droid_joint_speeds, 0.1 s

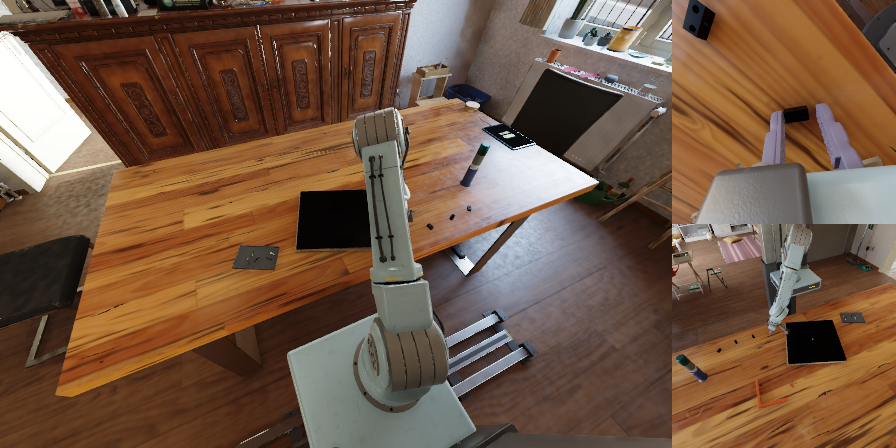R joints 15 56 -22 107 -11 26 96, 442 -308 16, -21 -28 -94, -80 60 0, 33. Torso joints 523. Base. Camera 11 155 746, 59 -25 -77, -39 -92 0

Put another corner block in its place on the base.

[0.00, 0.00, 0.00, 0.01, 0.00, -0.01, 0.00, 1.00, 0.000, 0.000, 0.000, 0.00]
